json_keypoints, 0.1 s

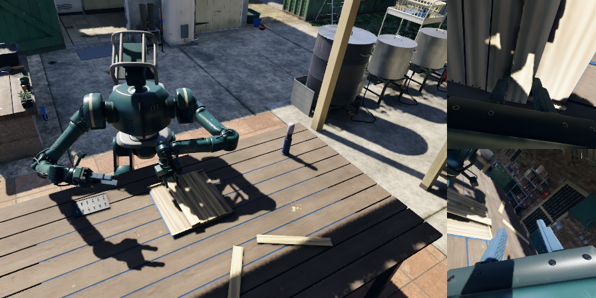R 515 -131 245, 34 94 0, 47 -17 87, 54. L 356 104 40, -4 13 -99, 26 -96 -13, 39. Base. Camera 1466 13 1104, -76 23 -61, 24 97 6
{"right": {"points": [473.8, -243.4, 245.0, 497.8, -124.4, 213.0, 532.2, -136.9, 276.8]}, "left": {"points": [360.3, 88.8, 158.7, 363.8, 75.7, 35.9, 348.3, 132.3, 43.7]}, "base": [0.0, 0.0, 0.000]}

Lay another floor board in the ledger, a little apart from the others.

{"right": {"points": [473.9, -243.5, 244.9, 497.7, -124.4, 213.0, 532.1, -137.0, 276.9]}, "left": {"points": [357.9, 89.2, 156.7, 360.0, 81.6, 34.6, 347.4, 127.3, 40.9]}, "base": [0.0, 0.1, 0.000]}
